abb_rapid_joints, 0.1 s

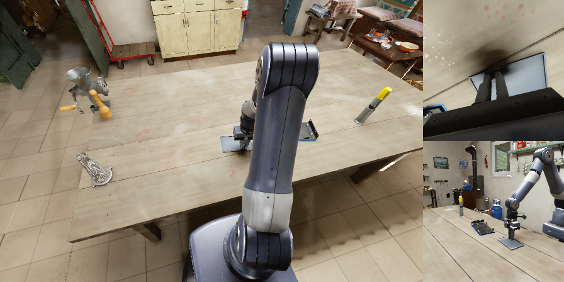R joints 19 43 95 0 41 -8, 465 -142 15, 0 0 -100, 20 98 0, 12. Torso joints 430. Base. Camera 14 134 689, 60 -16 -78, -25 -97 0
MoveAbsJ [19.4,43.4,95.1,0.1,41.5,-7.9], vmax, fine, tool0;
g_MoveTo 11.7;
Set_torso [430.0];
Set_base [0.0,0.0,0.0];

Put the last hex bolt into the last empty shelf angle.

MoveAbsJ [19.4,43.2,95.0,0.2,41.8,-7.9], vmax, fine, tool0;
g_MoveTo 9.3;
Set_base [0.0,-0.1,0.0];
